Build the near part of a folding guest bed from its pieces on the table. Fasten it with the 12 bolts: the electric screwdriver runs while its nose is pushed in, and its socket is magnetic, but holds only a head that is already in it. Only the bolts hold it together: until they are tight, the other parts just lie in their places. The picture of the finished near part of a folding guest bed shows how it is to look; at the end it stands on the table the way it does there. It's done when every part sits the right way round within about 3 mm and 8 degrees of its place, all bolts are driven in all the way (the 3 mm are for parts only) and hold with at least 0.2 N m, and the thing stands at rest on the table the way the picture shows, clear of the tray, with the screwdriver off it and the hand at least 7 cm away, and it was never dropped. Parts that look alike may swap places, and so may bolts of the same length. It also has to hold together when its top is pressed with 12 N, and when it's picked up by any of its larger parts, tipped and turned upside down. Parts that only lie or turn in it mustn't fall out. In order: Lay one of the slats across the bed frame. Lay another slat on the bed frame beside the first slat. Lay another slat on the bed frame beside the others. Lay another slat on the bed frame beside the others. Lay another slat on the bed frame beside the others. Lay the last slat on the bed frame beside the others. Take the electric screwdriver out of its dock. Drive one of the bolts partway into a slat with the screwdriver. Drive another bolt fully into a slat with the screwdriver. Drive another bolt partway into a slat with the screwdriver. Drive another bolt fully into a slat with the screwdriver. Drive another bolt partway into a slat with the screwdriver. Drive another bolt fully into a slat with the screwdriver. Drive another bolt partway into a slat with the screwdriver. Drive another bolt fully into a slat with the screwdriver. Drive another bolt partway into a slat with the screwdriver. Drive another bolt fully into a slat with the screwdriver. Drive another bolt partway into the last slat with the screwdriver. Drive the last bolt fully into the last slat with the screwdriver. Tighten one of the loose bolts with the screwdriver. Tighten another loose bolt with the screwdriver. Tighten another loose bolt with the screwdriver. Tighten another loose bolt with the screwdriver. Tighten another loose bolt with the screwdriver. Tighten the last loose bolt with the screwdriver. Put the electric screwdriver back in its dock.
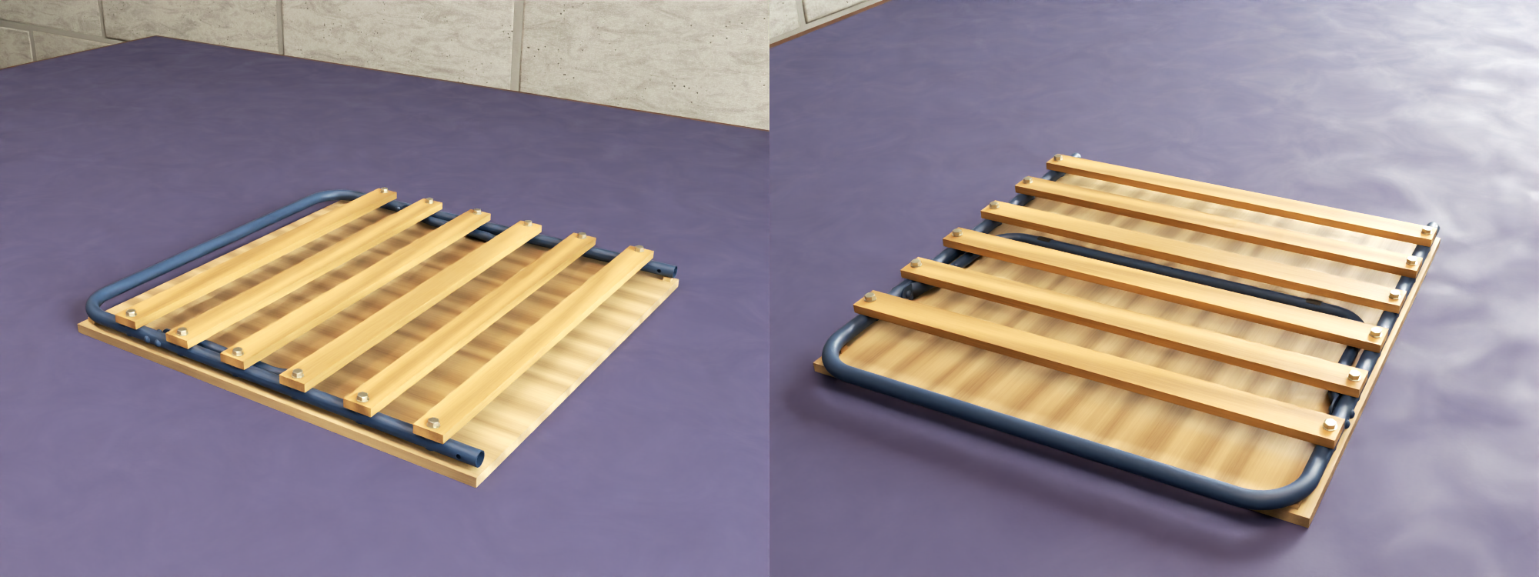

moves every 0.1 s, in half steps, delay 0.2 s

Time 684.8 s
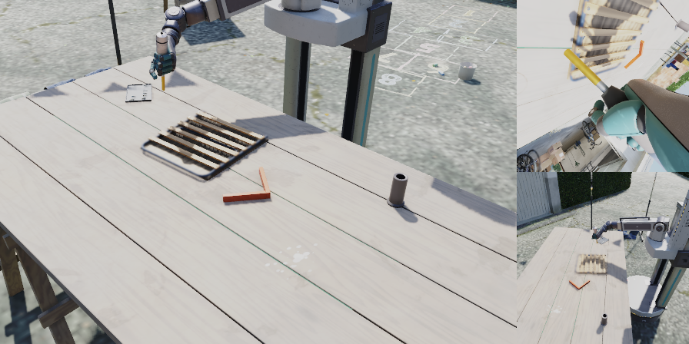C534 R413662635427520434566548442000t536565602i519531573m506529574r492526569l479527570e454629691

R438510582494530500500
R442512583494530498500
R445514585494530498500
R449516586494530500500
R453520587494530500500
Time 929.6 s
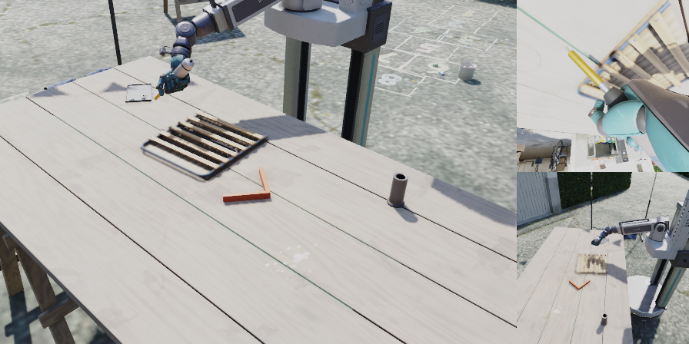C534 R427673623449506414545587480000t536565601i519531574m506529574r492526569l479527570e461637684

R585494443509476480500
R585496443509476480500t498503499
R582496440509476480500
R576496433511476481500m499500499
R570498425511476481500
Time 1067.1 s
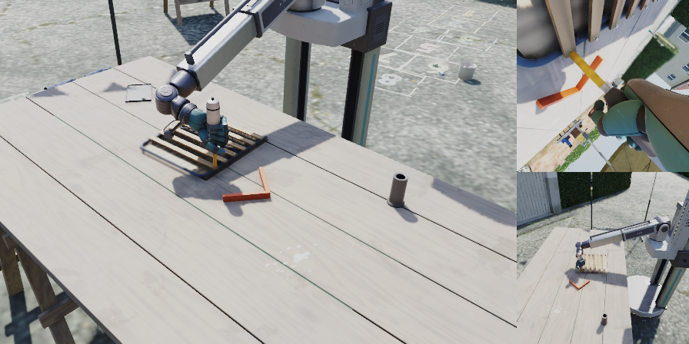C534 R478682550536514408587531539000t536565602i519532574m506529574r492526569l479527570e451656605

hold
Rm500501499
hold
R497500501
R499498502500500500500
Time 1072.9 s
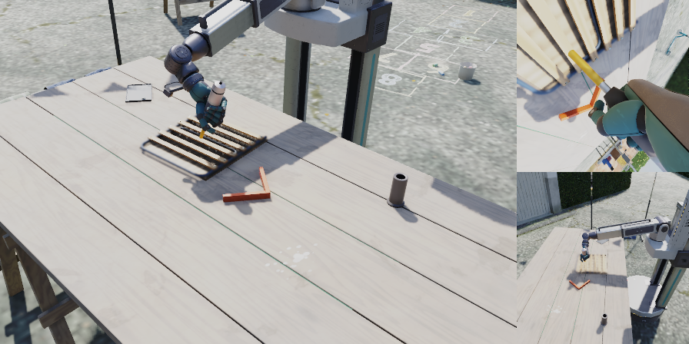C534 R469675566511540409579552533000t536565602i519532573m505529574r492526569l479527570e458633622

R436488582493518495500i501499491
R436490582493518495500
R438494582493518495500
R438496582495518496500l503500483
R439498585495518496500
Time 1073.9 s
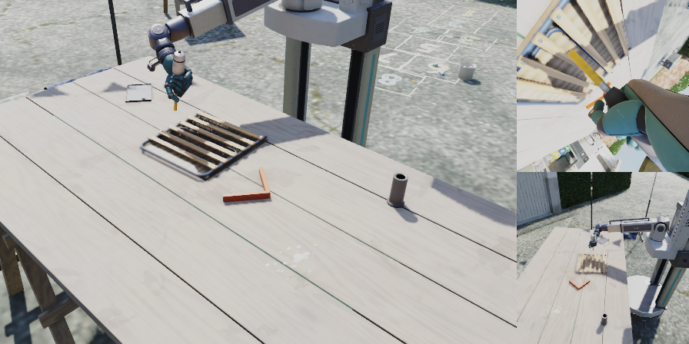C534 R435671610484526405589546497000t536565602i519532573m506529574r492526569l480527570e441636671

R440508583495518496500m499499499
R439510585495518496500
R438512587496518494500
R439514585496518494500
R442516583495518496500l503500484
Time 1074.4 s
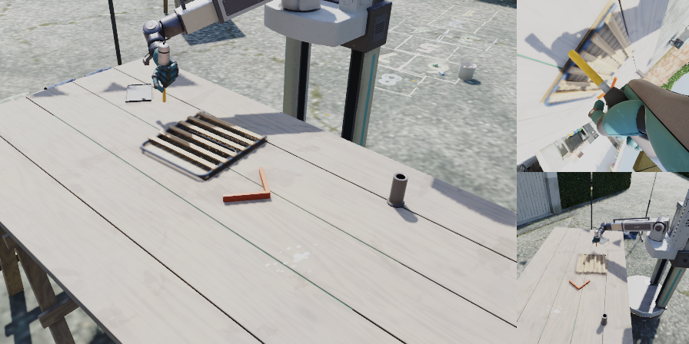C534 R419673633469520407588543480000t536565602i519532573m505528574r492526569l480527570e434640692

R442520582495518496500i500499491
R442522582495518496500t497503498m501500499
R442522582495518496500
R445524580496516494500
R451524570496514494500m500501498
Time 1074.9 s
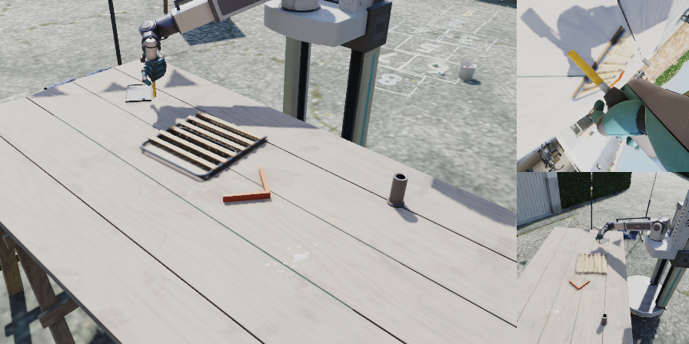C534 R404677655456516412585537464000t536565602i519532573m505528574r492526569l479527570e426647713

R460522556497512497500
R472518539499510497500
R483512526501508498500i501498491
R488508515
R493504508501502498500
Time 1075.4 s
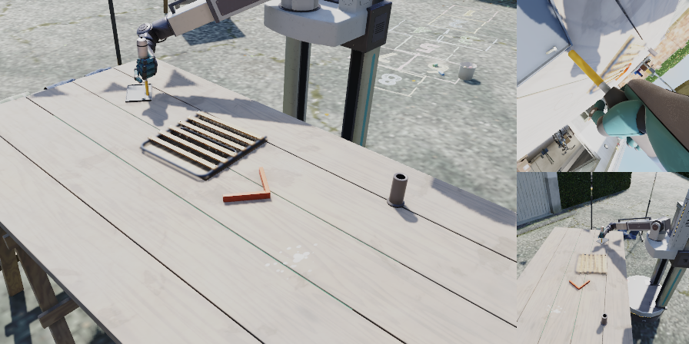C534 R392683672446512417582532452000t536566601i519532573m506529574r492526569l479527570e420655728

R496502505r499503484
R499500502503502499500m500500499
Rt498502499
hold
hold
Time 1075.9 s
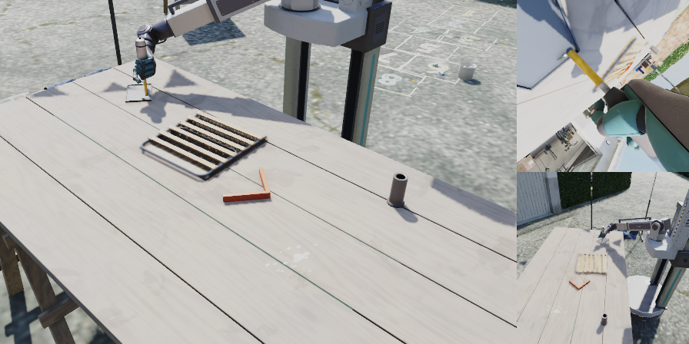C534 R390684675444512418581532450000t536565601i519531573m506529574r491526569l479527570e420656730

hold
Rt499503499i502499491
hold
hold
Rt498503498
hold
Rr500503484
Ri501500491m500499499
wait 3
Rl504501483
Ri500500491m500500498
hold
R497498497501498498500
R493498491499494497500t498503499
R490498486499492497500m500501499
R491502489l503500484
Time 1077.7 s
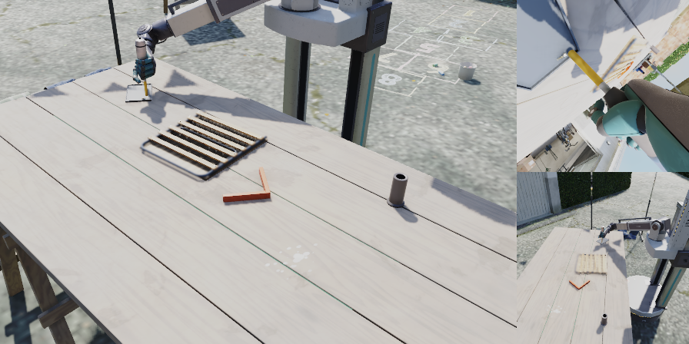C534 R390684675445512417581531451000t536565601i519531573m506528574r492526569l480527570e419656730

R496506494501498498500
R499510497
R501508498
hold
Rl503500484
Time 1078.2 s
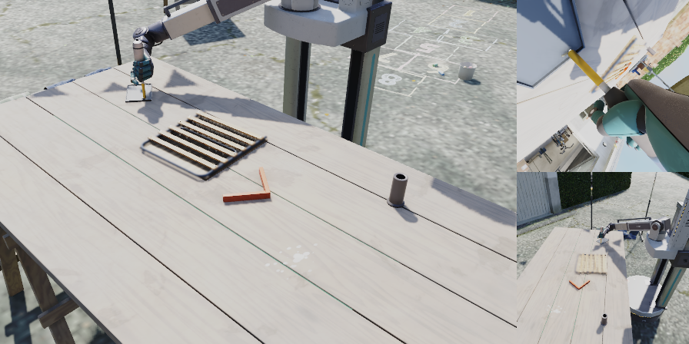C534 R389686673448512415583530453000t536565602i519532573m506529574r492526569l479527570e416658729

Ri501499492
Rm500500498
Rt498504498
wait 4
Rm500499498
R497502501500502500500
R492502506500508500500
R487500513500514500500
R486500516500518500500t498503498m500500499
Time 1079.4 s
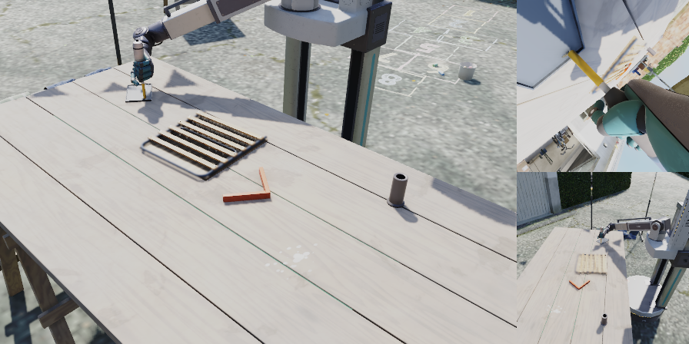C534 R389686673448512416583530453000t536565602i519531573m505529574r492526569l479527570e416658729

R483502519500522500500
R480500521500524500500
R482500521502522501500
R481500523502522501500
R481500525500524500500
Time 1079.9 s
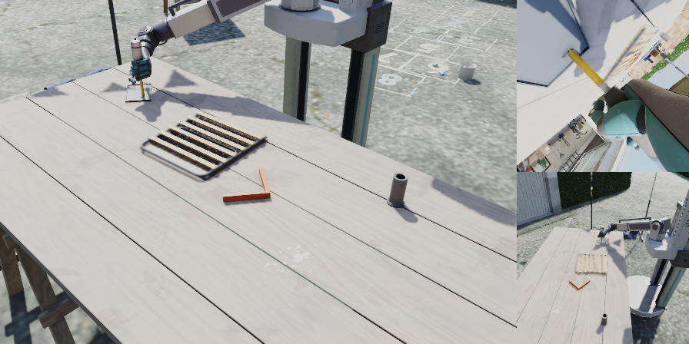C534 R384686678434513426574530440000t536566601i519531573m505529574r492526569l479527570e420658731

R480500527499524502500i502499492
R480500527501524503500
R480500527502522501500
R480500527500522500500
R480500527500522500500i501499492m500501499
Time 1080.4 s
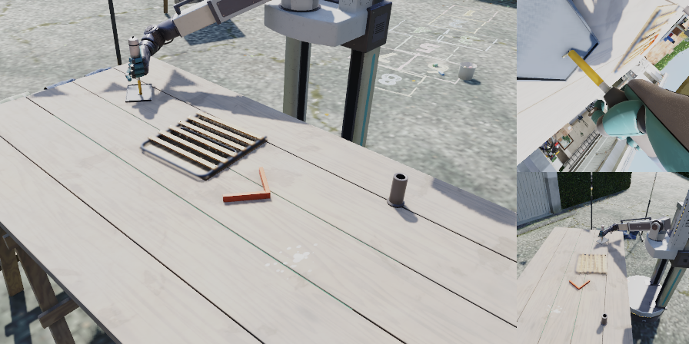C534 R379686685420513441560530426000t536566601i519531573m505529574r492526569l479527570e425658734

R480500527502522501500
R480500527502522501500
R480500527500522500500t498502499
R482500528500522500500
R482500528502522501500
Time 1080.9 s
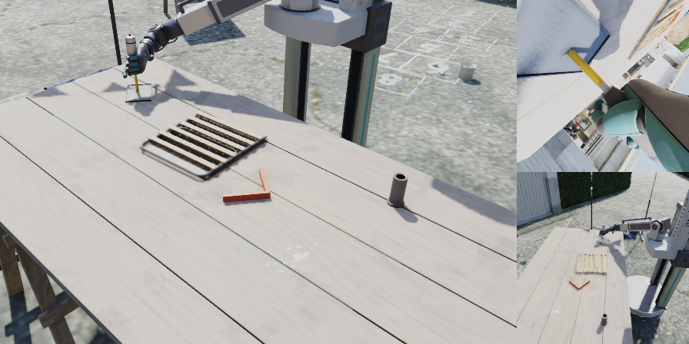C534 R373686693410513458544530416000t536566601i519531573m505529574r492526569l479527570e429657737

R484500528502522501500i500499492m500500498l504501483
R484500528500522500500
R483502526500520500500
R483502524502518501500t498503499
R486502523502518501500
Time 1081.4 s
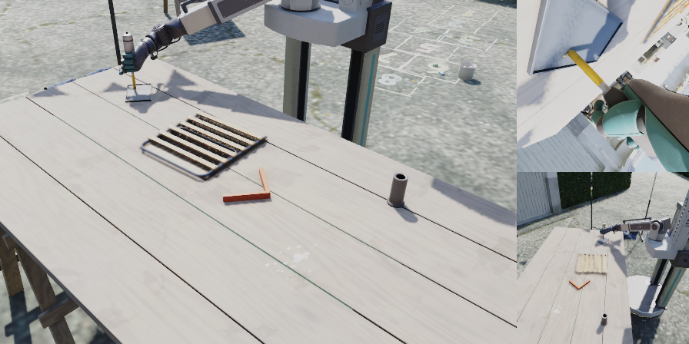C534 R368686701404513476527530409000t536565601i519531573m505529574r492526569l480527570e431657738

R486500523500518500500
R486500521500516500500
R489500519502514501500m500499499l503500484
R490500516501512503500
R492500510501510503500
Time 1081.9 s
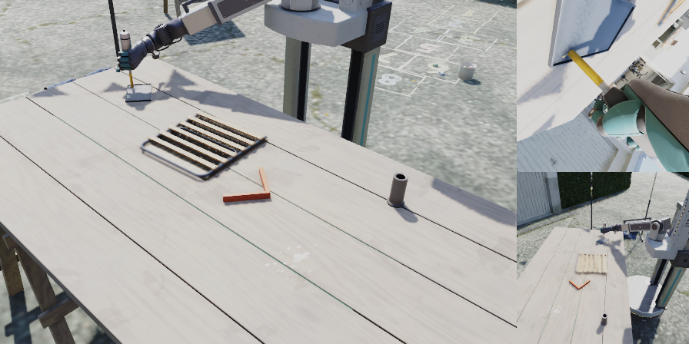C534 R364686708401513491512530405000t536565602i519531573m505529574r492526569l480527570e433657738

R492502504
Rm500500498
R499500502500500500500
R503500503
R502502501i501499492
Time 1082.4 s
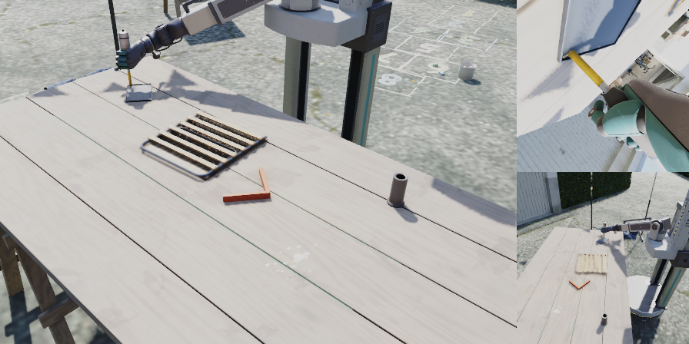C534 R363686711401512498506531405000t536565602i519531573m505528574r492526569l479527570e433657737

R498500495r500503484
R498500495
hold
hold
hold
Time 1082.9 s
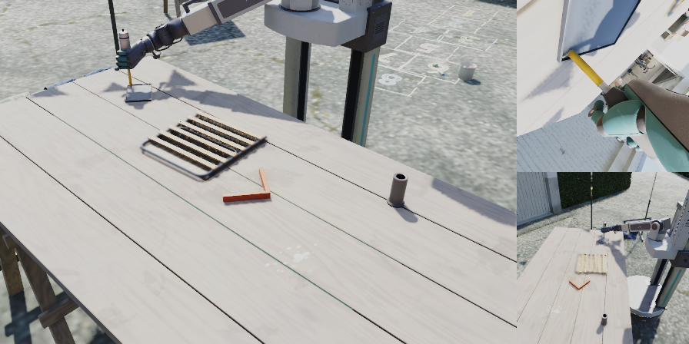C534 R363686711401512498506531405000t536565602i519531573m505529574r492526569l479527570e433657737

hold
hold
Rt498504498m500501499
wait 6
Rm500500498
hold
hold
hold
R499488496502498501500
R501476492506494502500m501499499
R503468484512486502500
R506468477518478502500
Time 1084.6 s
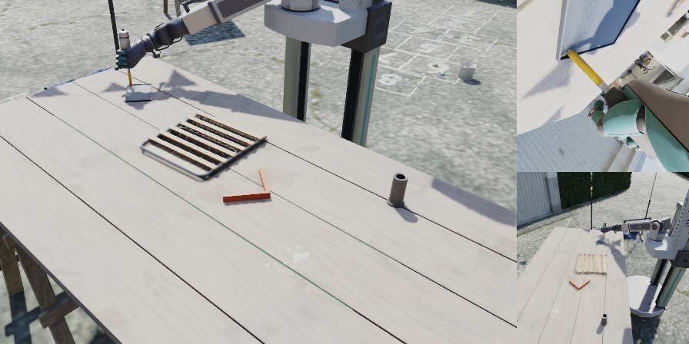C534 R363684711401512497507532405000t536565602i519531573m505529574r492526569l479527570e433656737

R510470472522474503500m500500498
R512476470524472504500
R512480470525470502500
R514486473525470502500
R515490474525472502500
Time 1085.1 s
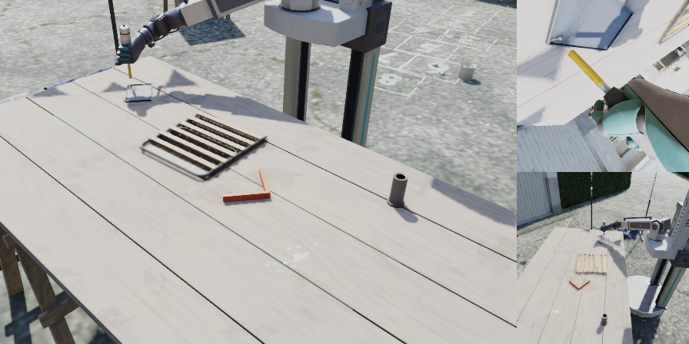C534 R366677704403510478524549416000t536565602i519531573m506529574r492526569l480527570e432648737

R518494472525472502500m499500499
R517498474525470502500
R519502477527470503500
R520506477527472503500
R520508479525472502500
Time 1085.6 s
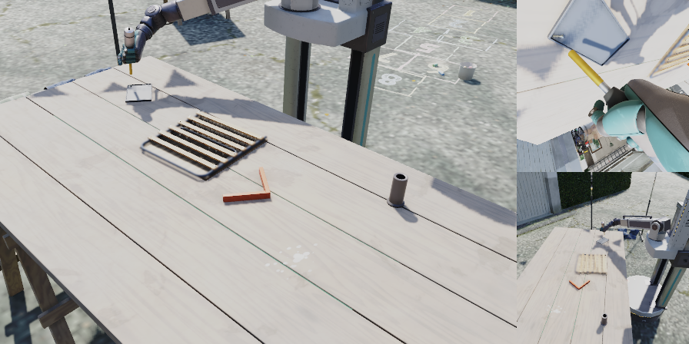C534 R371676697411513456541567438000t536565602i519531573m505529574r492526569l480527570e429641734

R521512482525472502500
R523516483525470502500
R525520483525470502500t497503497
R524524487525472502500
R525528490527472503500m501501498
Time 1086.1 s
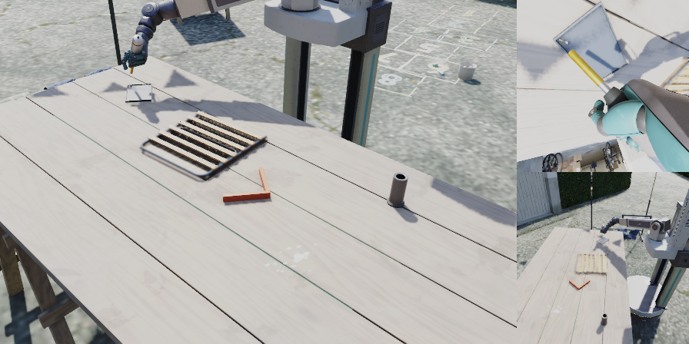C534 R377680691424521438550580466000t536565602i519531573m505529574r492526569l479527570e427638731

R526530492527472503500t498503499
R527534495527472501500
R527538496527472501500
R526542498527472503500m500500499
R526544498525472502500t498503499
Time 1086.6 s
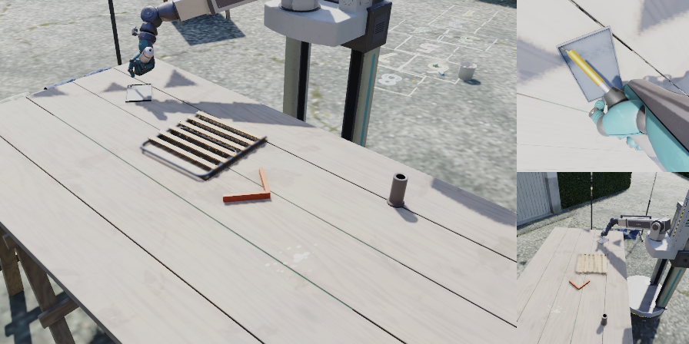C534 R385689689441534427551586499000t536565601i519531573m506529574r492526569l479527570e427639726

R523540500523476502500
R518534502519480500500
R512524502515486501500
R508516501511490499500
R504510499507494498500
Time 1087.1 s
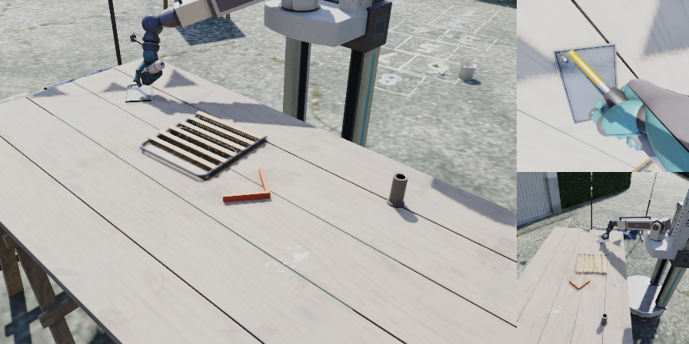C534 R391700689455546423545586525000t536565602i519531573m506529574r492526569l479527570e428644722

R503506499
R501502498503498499500i501499493m499499498
hold
hold
hold
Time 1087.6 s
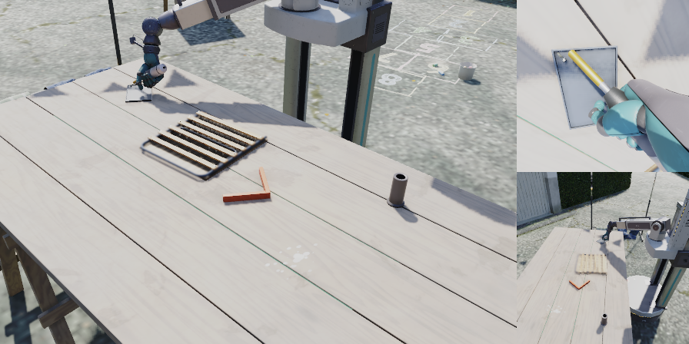C534 R392702689459549423543585531000t536565602i519531573m505529574r492526569l479527570e428645721

hold
hold
Rm501500499
hold
Rt499503498
hold
hold
Rl503500483
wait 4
Ri501500493
hold
Rm499501499
Rt498504498r499503484
hold
Rm500500498
hold
hold
Rt498503499i501499493
hold
hold
Rm501500498
hold
hold
Ri500499493r500503484
hold
Rm500499498
Rt497503498l504500483
hold
hold
R501500496503498497500
R503502491509492493500
R505504487511486491500
R503504486511486491500
R501504490509490493500m499500499l503500483
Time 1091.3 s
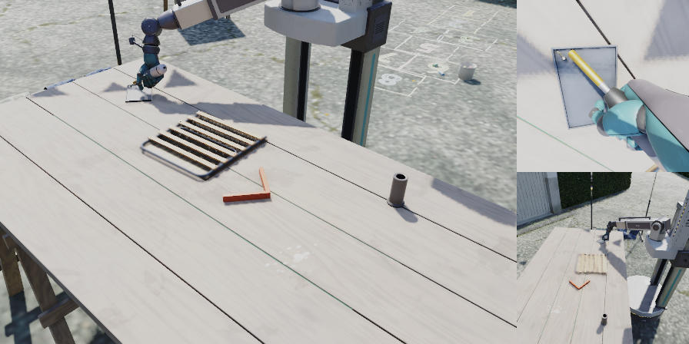C534 R393703689461551423544583534000t536565601i519532574m506529574r492526569l480527570e426645719

R498504495506494494500i501498493
R496506501
R495504502
R497504501
R497502501
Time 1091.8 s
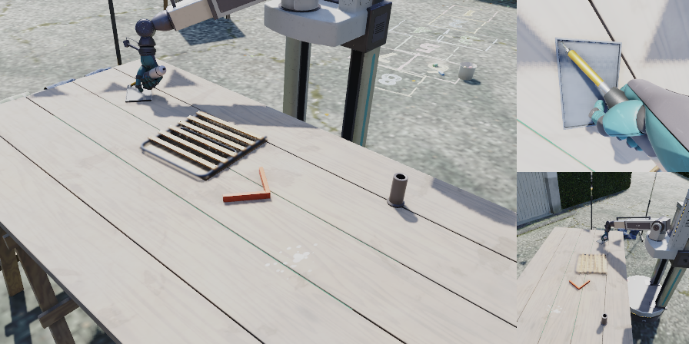C534 R393704687470558424545579542000t536565602i519531574m505529574r492526569l479527570e422645715

R497502501m501500498
R497502501t498503499i501499492
hold
R500500500
R498500499
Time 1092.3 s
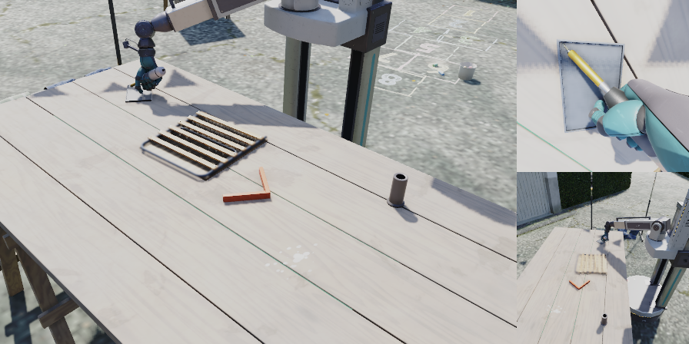C534 R392706687470558424545579542000t536565602i519531574m506529574r492526569l479527570e422646716

R495500502m500501498
R495498502
R495498502t499503498
hold
hold
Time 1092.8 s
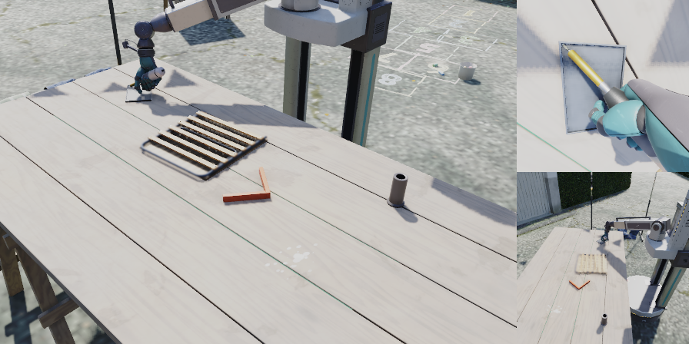C534 R392706688470558424545579542000t536565602i519531574m506529574r492526569l479527570e421647716

hold
Rm500500499
hold
Rt498504498
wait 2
Rm500499498
R497498501497502503500
R496494501489508507500
R494492500484512509500r500503483
